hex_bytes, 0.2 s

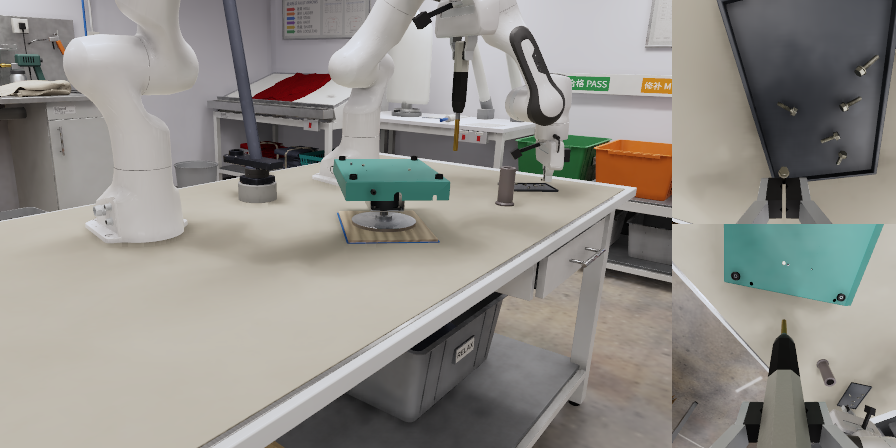R 260 -23 1195, 4 100 1, -27 0 96, 28. L 614 304 1577, 2 100 -2, 16 2 99, 2. Camera 345, 0 28 96, 100 -2 0

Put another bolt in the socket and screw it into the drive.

7FF8028008008007FFFF89056566E988894B789EF6
